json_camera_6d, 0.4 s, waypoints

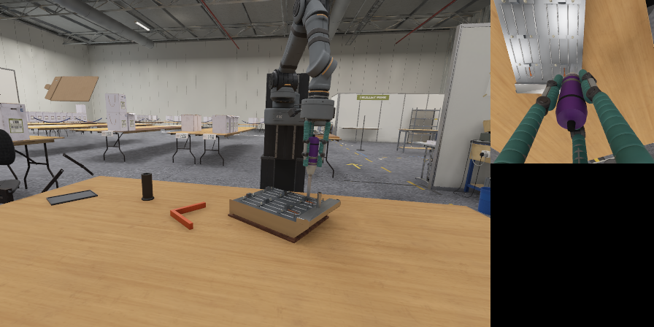R 220 -6 774, -5 98 19, -2 -19 98, 36. Base. Camera 1086, 2 -98 -19
{"arm": {"position": [0.220, -0.006, 0.774], "rotation": [-0.999, -0.043, -0.033, -0.024, -0.190, 0.982], "gripper": 0.036}, "base": [0.000, 0.000, 0.000]}

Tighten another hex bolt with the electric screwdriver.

{"arm": {"position": [0.220, -0.003, 0.775], "rotation": [-0.999, -0.047, -0.024, -0.015, -0.186, 0.982], "gripper": 0.000}, "base": [0.000, 0.000, 0.000]}
